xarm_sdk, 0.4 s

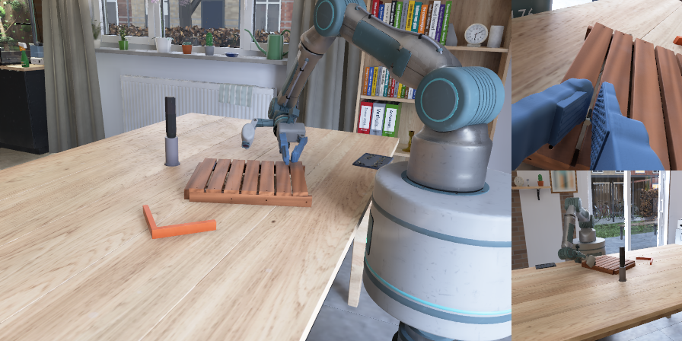R 431 -160 59, -42 83 -37, 89 45 1, 6. Base. Camera 67 942 405, 37 -87 -32, -92 -40 3
arm.set_servo_cartesian([431.2, -160.1, 58.8, 178.9, -68.1, 117.8])
arm.set_gripper_position(55)
base.move(0.0, 0.0, 0.0)

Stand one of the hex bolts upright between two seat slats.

arm.set_servo_cartesian([431.9, -160.5, 53.4, 178.9, -68.1, 117.8])
arm.set_gripper_position(69)
